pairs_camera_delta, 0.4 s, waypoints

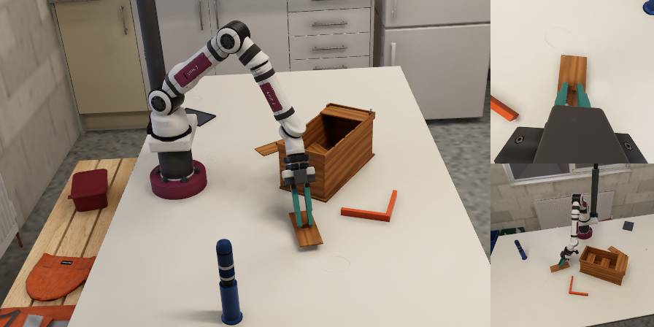R 155 151 1612, 13 99 -5, -99 13 -7, 17. Camera 975, -8 -87 -49

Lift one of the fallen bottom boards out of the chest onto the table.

position x=+0 y=+13 z=+8 grip=-8
